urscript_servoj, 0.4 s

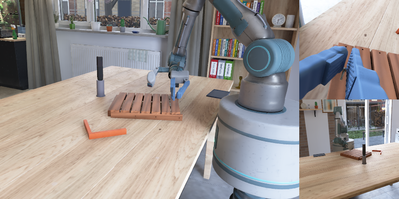R joints 32 45 117 35 77 15, 364 -42 82, -28 83 -48, 95 30 -4, 5. Torso joints 117. Base. Camera 66 942 405, 37 -87 -32, -92 -40 3
servoj([0.5499, 0.7791, 2.0347, 0.6078, 1.3357, 0.2536])
rq_move(241)
set_torso([0.117])
set_base([0.000, 0.000, 0.0000])

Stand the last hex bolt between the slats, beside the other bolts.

servoj([0.4233, 0.9006, 1.9225, 0.5711, 1.4548, 0.1794])
rq_move(249)
set_base([0.000, 0.000, 0.0001])
